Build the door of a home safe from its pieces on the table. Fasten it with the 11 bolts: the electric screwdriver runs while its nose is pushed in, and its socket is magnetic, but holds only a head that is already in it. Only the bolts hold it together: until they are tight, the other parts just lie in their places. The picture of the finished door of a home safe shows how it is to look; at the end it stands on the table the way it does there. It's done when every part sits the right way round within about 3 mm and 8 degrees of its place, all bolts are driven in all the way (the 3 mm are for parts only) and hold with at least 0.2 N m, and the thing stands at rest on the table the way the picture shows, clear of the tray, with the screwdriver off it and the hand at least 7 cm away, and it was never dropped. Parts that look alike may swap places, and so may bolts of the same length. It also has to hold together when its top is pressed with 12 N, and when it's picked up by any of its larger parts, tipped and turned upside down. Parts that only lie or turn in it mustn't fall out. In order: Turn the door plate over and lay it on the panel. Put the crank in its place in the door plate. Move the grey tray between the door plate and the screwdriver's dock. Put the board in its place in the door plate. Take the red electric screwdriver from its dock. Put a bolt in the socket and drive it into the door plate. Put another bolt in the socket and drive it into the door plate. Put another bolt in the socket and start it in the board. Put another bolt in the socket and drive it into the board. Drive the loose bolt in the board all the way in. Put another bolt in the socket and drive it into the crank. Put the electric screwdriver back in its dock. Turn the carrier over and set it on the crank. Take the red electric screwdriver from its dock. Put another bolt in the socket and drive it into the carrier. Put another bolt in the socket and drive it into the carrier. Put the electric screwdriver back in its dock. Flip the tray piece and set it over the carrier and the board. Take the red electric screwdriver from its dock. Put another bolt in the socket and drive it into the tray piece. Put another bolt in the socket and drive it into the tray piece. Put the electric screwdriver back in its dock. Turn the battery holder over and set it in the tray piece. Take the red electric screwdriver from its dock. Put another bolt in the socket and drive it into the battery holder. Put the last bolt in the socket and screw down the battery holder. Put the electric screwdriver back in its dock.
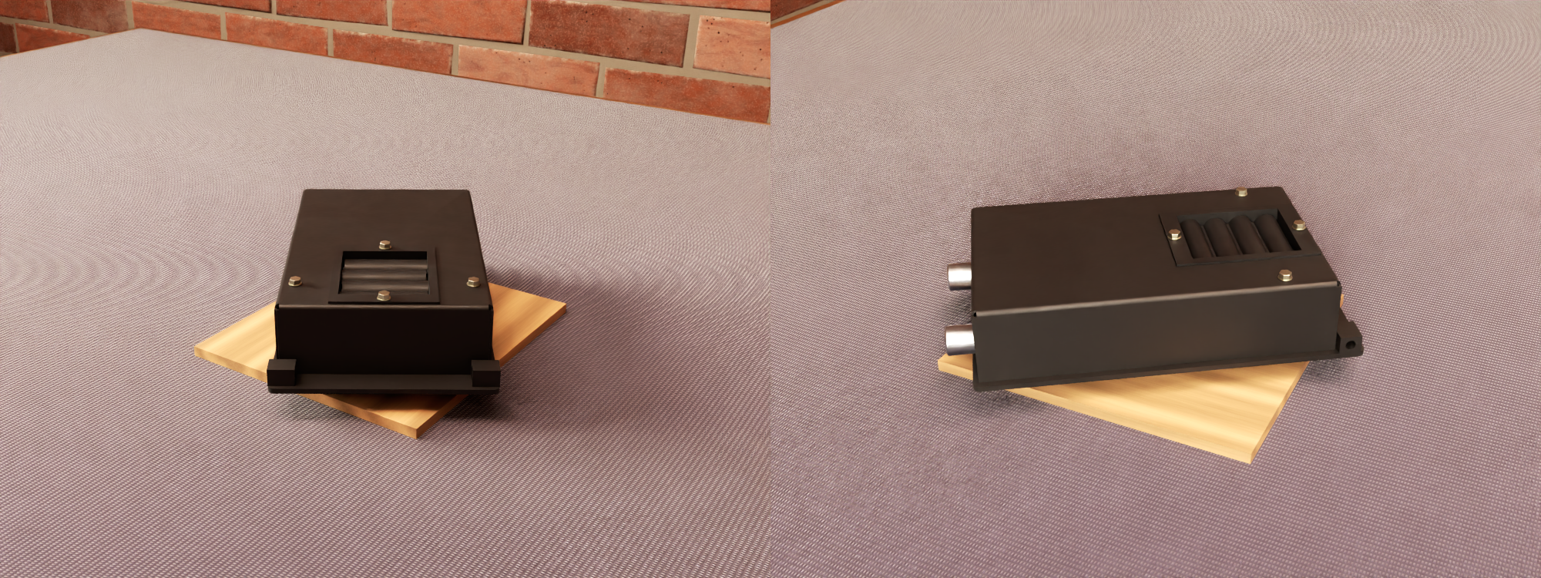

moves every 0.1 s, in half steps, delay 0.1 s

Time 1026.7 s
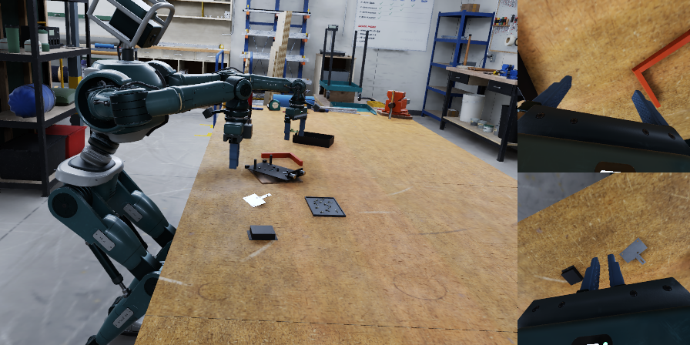C518 R486602560499600499515501599017e427555515 L547618732500600499441500419110e473562740

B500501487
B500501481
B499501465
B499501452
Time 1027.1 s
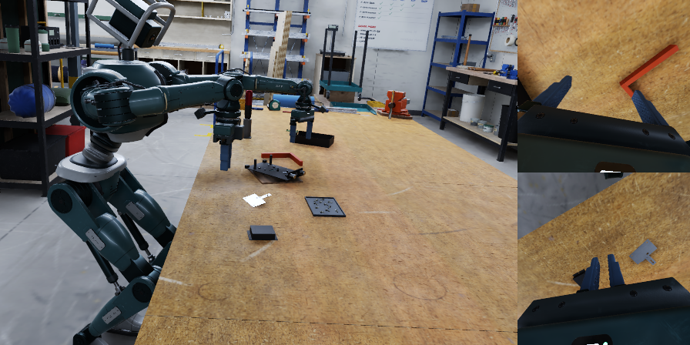C518 R482602555499600499520501598017e422555514 L552618724500600499437500422110e476562737

B500501450
B500501459
B500501477
B500501488
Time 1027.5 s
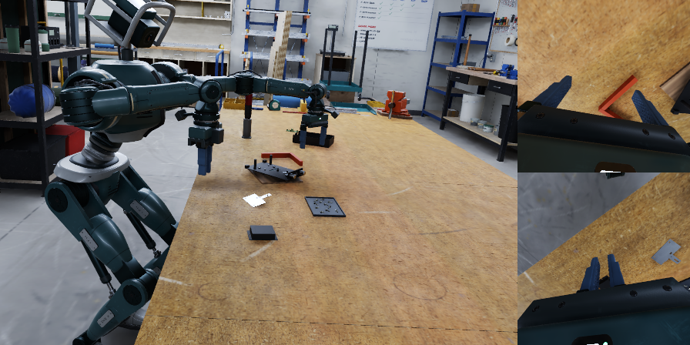C518 R469602543499600499533501594017e402556511 L561618701500600499427500432110e490562723

B500501480
B499501462
B499502450
B499502451
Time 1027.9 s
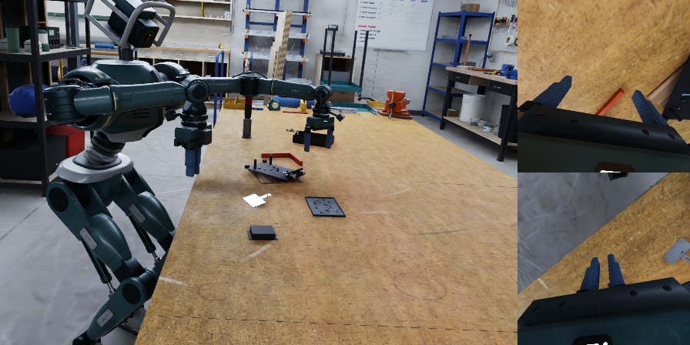C518 R458602536499600499542501591017e389555511 L566617684500600499420500440110e497562713

B500501462
B500500481
L500500500 B500500487
B499501477
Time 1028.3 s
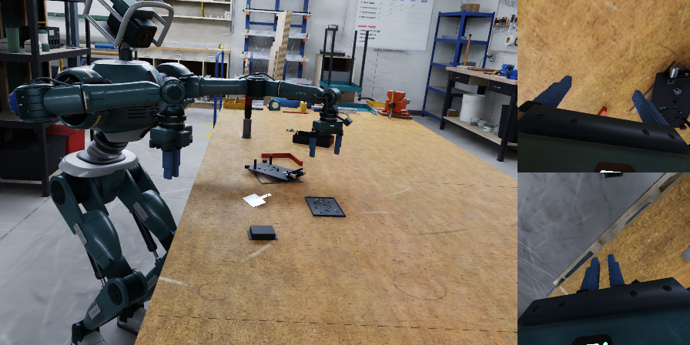C518 R450602531499600499549501587017e379555512 L569618671500600499416500446110e502562705

B499502459
B499502450
B499501452
B499501465
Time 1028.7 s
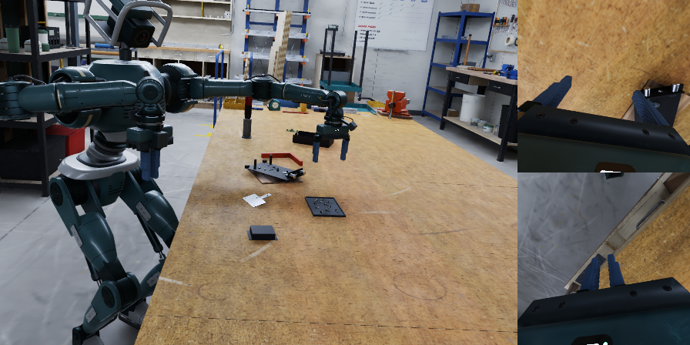C518 R436602525499600499559501581017e365555514 L570618649500600499410500456110e507562694

B500501484
B500501487
B499500474
B499501457
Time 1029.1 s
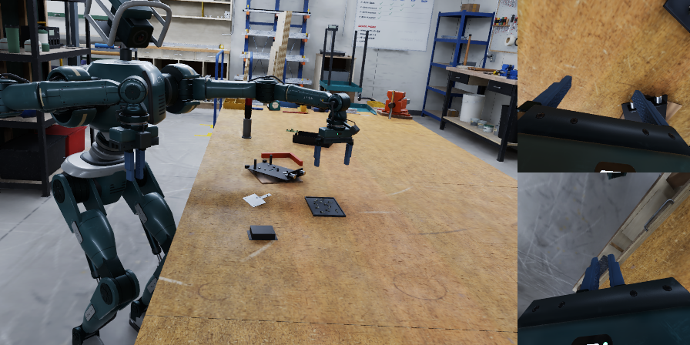C518 R428602523499600499564501577017e355555516 L571618638500600499407500462110e511562685

B499501450
B499501454
B499501469
B499501485
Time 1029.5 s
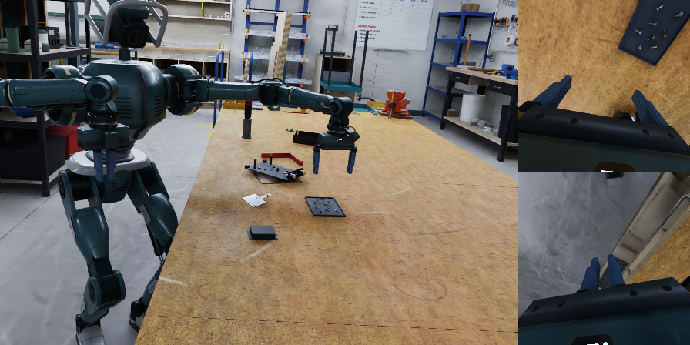C518 R411602519499600500574501567017e338555522 L567618613500600499403500476110e515562668

B499500485
B499500470
R498500499 B499501455
B499502450
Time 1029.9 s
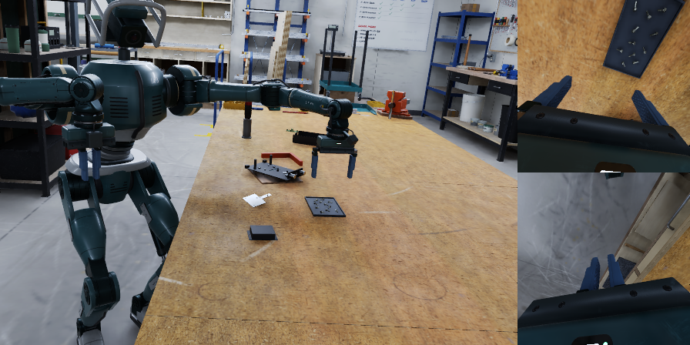C518 R401602518499600500579501561017e330555526 L564618600500600499402500483110e516562660

B499501455
B499500470
hold
hold
